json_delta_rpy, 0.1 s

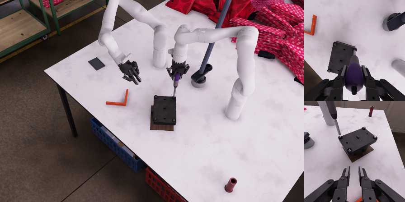R 419 -192 200, -13 73 -67, 98 17 0, 21. L 298 18 303, 0 0 -100, -86 51 0, 34. Camera 1298 722 1573, -47 -42 -78, -69 72 3

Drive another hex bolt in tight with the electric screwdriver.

{"left": {"position": {"x": 0.3, "y": 0.0, "z": -1.4}, "grip": 0.23}}
